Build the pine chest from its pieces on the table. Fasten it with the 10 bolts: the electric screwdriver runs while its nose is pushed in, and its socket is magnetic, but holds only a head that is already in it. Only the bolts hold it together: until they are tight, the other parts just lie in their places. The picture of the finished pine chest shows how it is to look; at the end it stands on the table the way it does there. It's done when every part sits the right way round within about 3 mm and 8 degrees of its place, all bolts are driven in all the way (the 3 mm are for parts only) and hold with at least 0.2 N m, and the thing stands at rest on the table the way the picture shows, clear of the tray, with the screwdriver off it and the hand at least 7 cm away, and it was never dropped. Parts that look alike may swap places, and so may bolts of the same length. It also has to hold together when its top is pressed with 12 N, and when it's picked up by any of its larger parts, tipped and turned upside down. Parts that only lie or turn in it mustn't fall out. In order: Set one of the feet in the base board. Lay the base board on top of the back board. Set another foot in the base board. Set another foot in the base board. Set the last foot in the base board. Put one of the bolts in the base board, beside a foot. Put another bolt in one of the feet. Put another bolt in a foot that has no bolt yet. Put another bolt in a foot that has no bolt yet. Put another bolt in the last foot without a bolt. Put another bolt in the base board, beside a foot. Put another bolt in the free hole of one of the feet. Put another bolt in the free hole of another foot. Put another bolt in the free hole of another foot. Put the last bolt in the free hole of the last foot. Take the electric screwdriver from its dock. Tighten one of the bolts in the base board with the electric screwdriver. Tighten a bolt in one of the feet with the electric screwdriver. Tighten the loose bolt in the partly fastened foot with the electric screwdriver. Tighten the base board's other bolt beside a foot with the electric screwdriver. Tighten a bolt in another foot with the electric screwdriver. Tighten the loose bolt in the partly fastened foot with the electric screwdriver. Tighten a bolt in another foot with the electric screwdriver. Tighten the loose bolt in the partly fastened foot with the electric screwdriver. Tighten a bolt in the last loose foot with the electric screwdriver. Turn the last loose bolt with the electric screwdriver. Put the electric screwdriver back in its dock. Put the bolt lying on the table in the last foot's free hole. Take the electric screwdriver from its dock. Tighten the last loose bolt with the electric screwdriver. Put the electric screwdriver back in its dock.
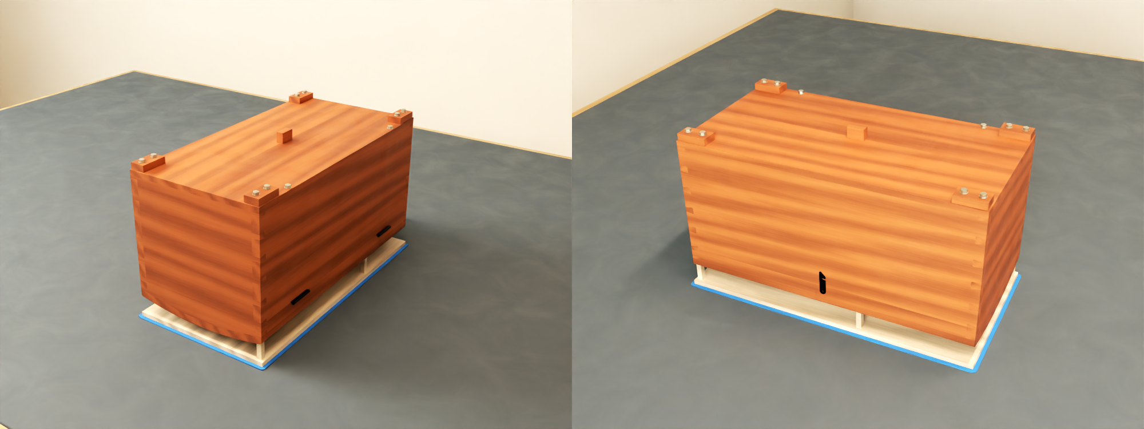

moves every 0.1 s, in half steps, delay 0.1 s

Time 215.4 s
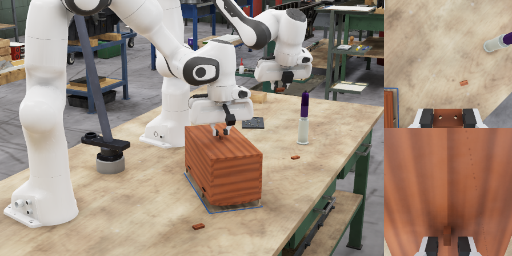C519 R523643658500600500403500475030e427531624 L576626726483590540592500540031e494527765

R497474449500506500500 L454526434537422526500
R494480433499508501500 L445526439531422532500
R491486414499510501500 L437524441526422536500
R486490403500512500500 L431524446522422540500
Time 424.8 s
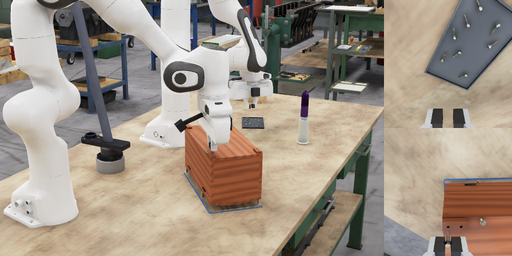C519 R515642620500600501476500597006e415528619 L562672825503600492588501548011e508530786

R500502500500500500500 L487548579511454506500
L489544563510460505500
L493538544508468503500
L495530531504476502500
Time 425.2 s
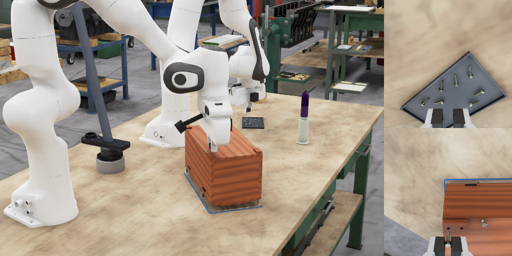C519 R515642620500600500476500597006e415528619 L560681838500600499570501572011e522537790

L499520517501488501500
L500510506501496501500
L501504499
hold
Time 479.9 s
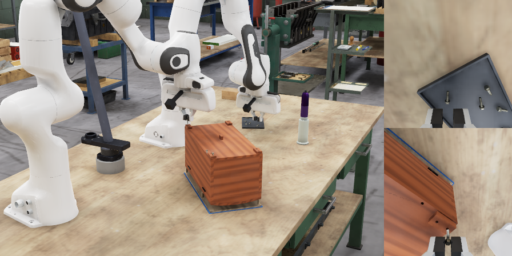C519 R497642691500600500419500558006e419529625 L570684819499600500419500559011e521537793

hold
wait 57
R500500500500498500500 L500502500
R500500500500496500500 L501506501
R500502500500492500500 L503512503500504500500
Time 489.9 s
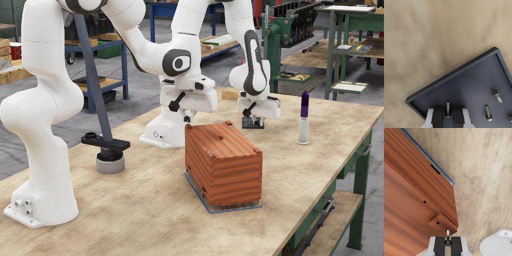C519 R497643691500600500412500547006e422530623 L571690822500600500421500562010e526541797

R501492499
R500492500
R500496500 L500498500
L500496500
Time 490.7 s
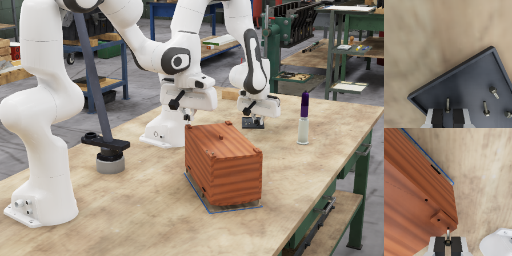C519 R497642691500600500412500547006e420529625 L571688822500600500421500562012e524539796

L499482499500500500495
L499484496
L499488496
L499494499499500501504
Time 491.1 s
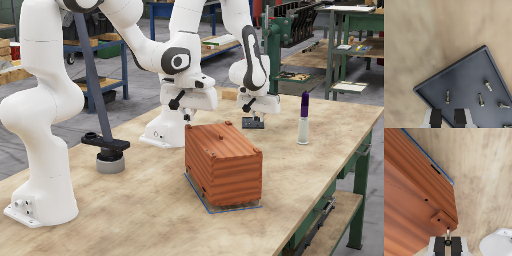C519 R497642691500600500412500547006e420529625 L571684821500600500421500562007e521537794

hold
L500502500500500500500
L499502499
hold
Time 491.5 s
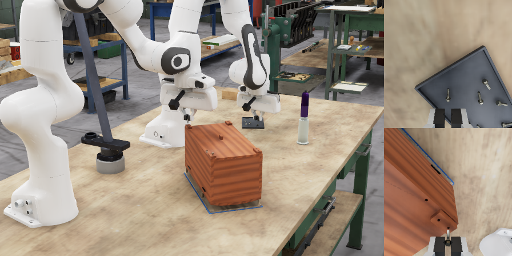C519 R497642691500600500412500547006e420529625 L571684821500600500421500562007e521537794

hold
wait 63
L499504499
R500500500501500499500 L497508497
R500502500504500496500 L493514493
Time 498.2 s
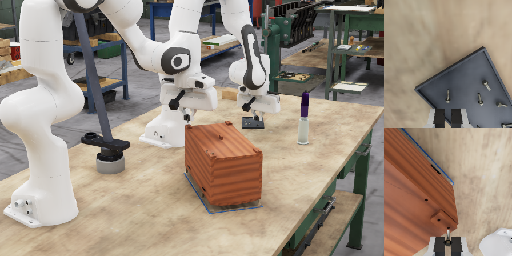C519 R497642691500600500412500547006e420529625 L570684821500600500421500562007e521538794

R500504500507500493500 L492516491500502500500
R500506500507500493500 L492520491
R500506500506500495500 L495518494
R500506500 L497514497
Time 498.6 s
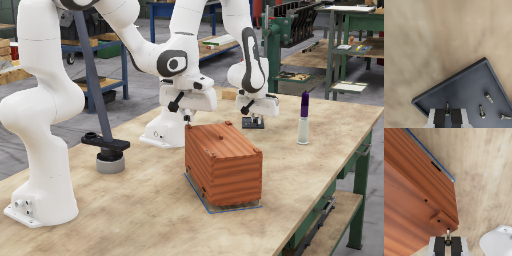C519 R497643691504600505412501547006e417529627 L569688819499600500422500563007e524540795

R500506500501500499500 L499510499
R500506500 L500506500
R500504500 L501502501
L501502501
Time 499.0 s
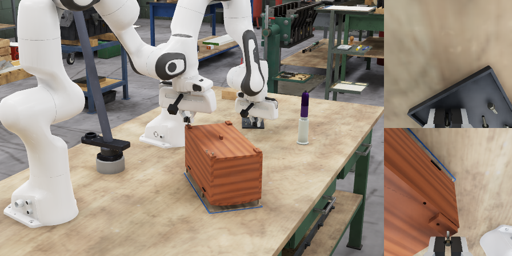C519 R497644691505600506412502547006e418529626 L568690819500600500422500563007e525540796

L500502500
hold
hold
hold
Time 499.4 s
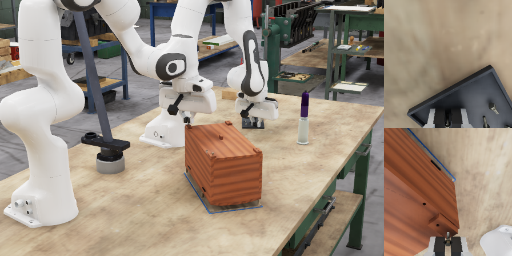C519 R497644691505600506412502547006e418529626 L569690819500600500422500563007e526541796

hold
hold
hold
L500500500500500500494
hold
R499502501
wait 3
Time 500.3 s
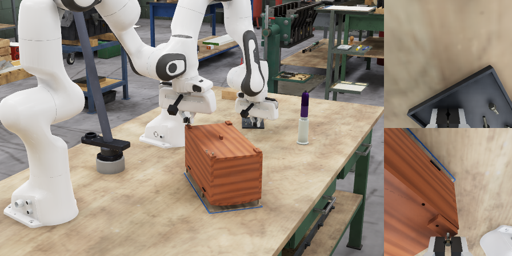C519 R497644691505600506412502547006e419529625 L569690819500600500422500563002e526541796

R500504500
R500506500
R500506500
R500504500
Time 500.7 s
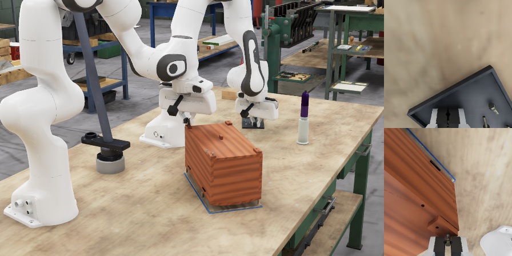C519 R497645691505600506412502547006e420529624 L569690819500600500422500563002e526541796

hold
R500502500
R500502503
hold
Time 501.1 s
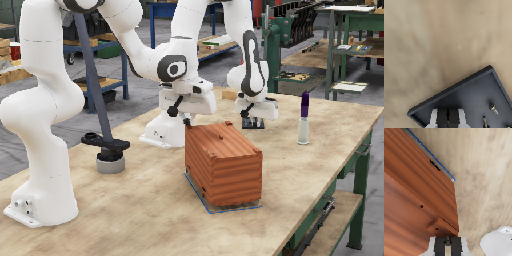C519 R497646691505600506412502547006e421530624 L569690819500600500422500563002e526541796

R497502500
hold
R499502499
R500502497
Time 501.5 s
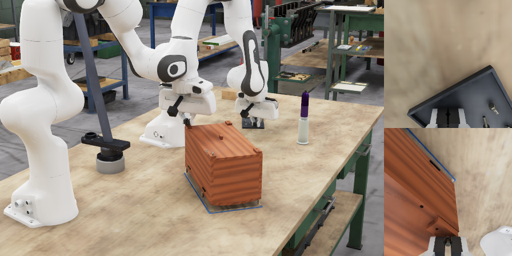C519 R497646691505600506412502547006e421530624 L569690819500600500422500563002e526541796

R503502497
R503502500
R501502501
R499502501
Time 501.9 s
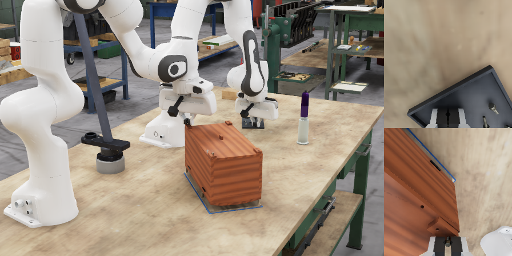C519 R497646691505600506412502547006e422530624 L569690819500600500422500563002e526541796

hold
R497502500
hold
hold
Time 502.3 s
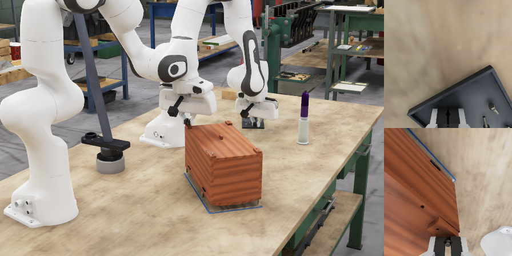C519 R497646691505600506412502547006e421530624 L569690819500600500422500563002e526541796

hold
hold
hold
hold
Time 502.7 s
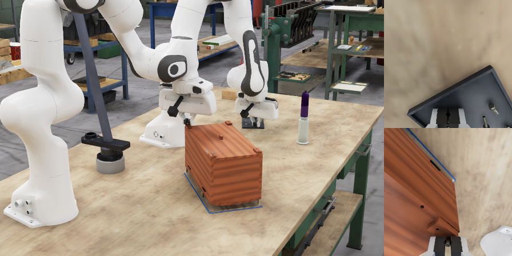C519 R497646691505600506412502547006e421530624 L569690819500600500422500563002e526541796

hold
hold
hold
hold
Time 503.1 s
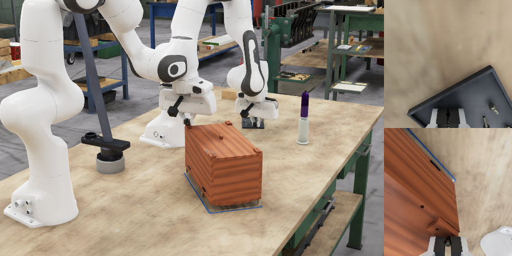C519 R497646691505600506412502547006e421530624 L569690819500600500422500563002e526541796

hold
hold
hold
hold
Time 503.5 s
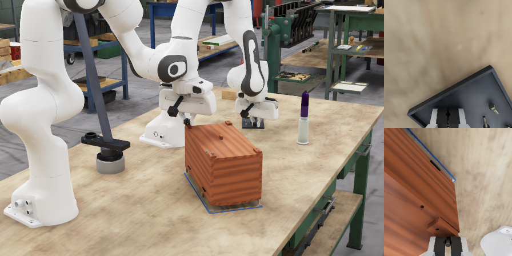C519 R497646691505600506412502547006e421530624 L569690819500600500422500563002e526541796

hold
hold
hold
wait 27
R500502500500512500500 L500498500
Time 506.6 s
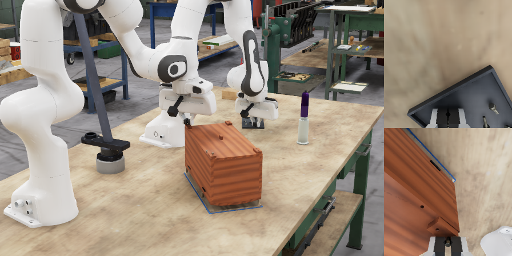C519 R497646691505600506412502547006e421530624 L569690819500600500422500563002e526541796

R500502500500530500500 L500494500500502500500
R500502500500558500500 L500486500500506500500
R499502499501584499500 L501480499500512500500
R500504497501600499500 L504470496500522500500
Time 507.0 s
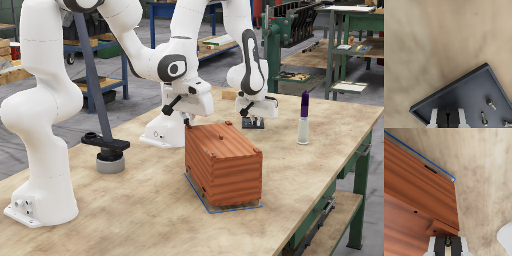C519 R497646691507600504438502578006e420529626 L569687819500600500425500566002e523539795

R501504499500606500500e496500514 L505460490500536500500
R500502497500606500500 L509450484501550499500
R499502499500604500500 L513444472502562496500
R499502499500606500500 L519438461502570496500
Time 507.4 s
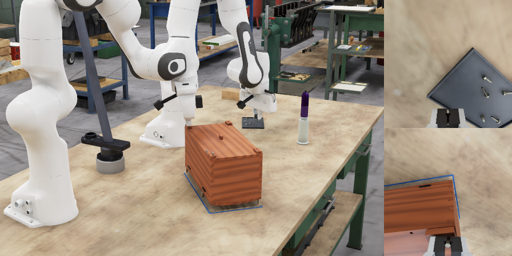C519 R497646691508600498511501599006e419530628 L570678815501600501453500588002e514533790

R500502500500608500500 L524434449500578494500
R500502500500608500500 L528432435502582493500
R499502499500608500500 L531432427500582492500
R499502499500608500500 L532434418499578490500
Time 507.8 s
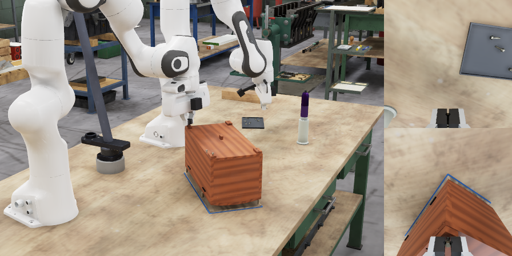C519 R497646690504600493580502560006e421530628 L576663802507600499510500599002e501528779

R500502500500608500500 L532436413497572487500
R500500500500608500500 L532440407494568487500
R500500500499608499500 L530444404491566487500e452496470
R500500500500608500500 L527448401489562488500
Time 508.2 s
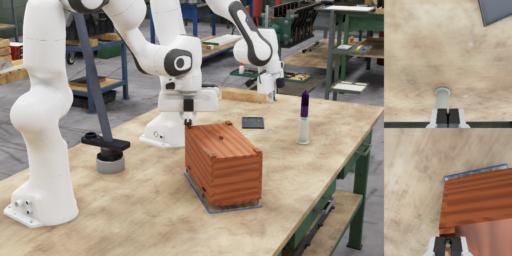C519 R496646690497600492599501484006e423531628 L582651783514598490559500581002e489526771

R500500500500608500500 L526452400487558488500
R500500500500608500500 L526456397484556488500
R499500501500608500500 L525456395481556488500
R499502501500608500500 L519458392479554489500
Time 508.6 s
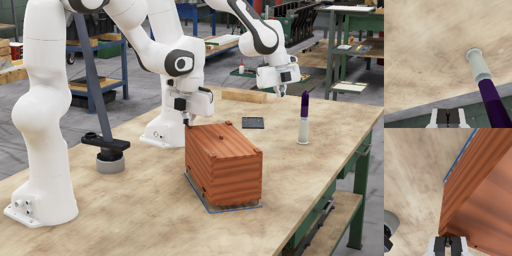C519 R496646691492600497556502417006e423531628 L587641761515595473587500549002e484526770

R501502501500608500500 L515462393476550492500
R501500501500608500500 L511466392472548493500
R501500501500608500500 L508470391471548494500
R501502501500608500500 L502472391468548497500
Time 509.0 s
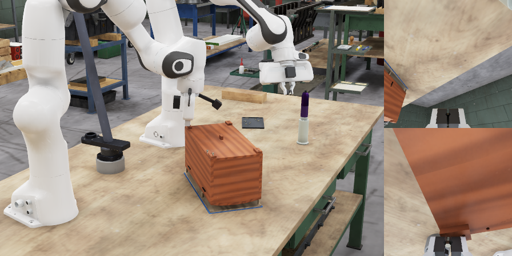C519 R496646691493600503478501402006e421530628 L589633738507588452599500514002e486526771

R500502500500608500500 L497478388463546501500
R500502500500608500500 L489484389459544502500
R500500500500606500500 L484490391454544506500
R500500500500590500500 L478498394451540511500
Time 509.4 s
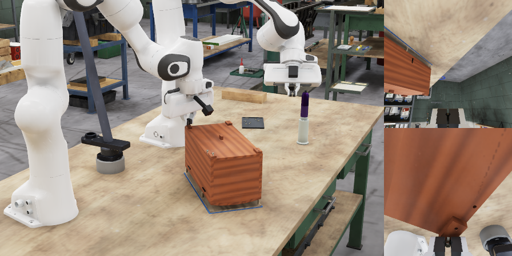C519 R496646691497600508414502448006e419530629 L587629714486571431598500480002e497527770

R500502500500566500500 L469510399447538518500
R500500500500538500500 L463520410445532522500
R500500500500516500500 L461524423448526522500
R500498500500504500514 L463526437455520521500
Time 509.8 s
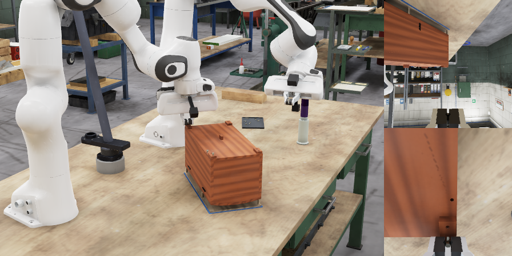C519 R496646691500600508402502479006e418529629 L579632694460539417590500456002e515532766

R500500500500500500505 L467526451463514522500e577538496
R500498500 L475522466473508518500
R500494500497498500500 L483516478484504512500
R501486499493500501500 L489510488
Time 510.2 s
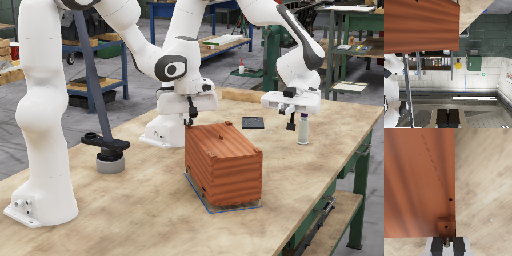C519 R496645691500600508402502479011e418529629 L573635686450516415586500449002e526539765

R500480500490500501500 L495506494499500501500
R500480500490500501500
R500486500492498500500
R501492499 L500502500
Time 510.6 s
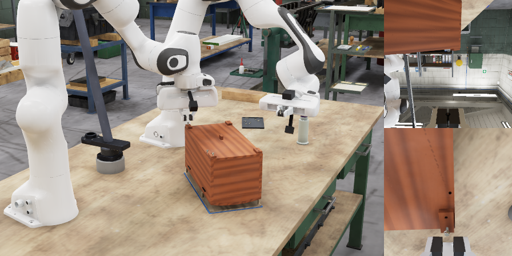C519 R497642691500600501402500479011e416529629 L573636685450515415586500449002e527539765

hold
hold
R500500500
hold
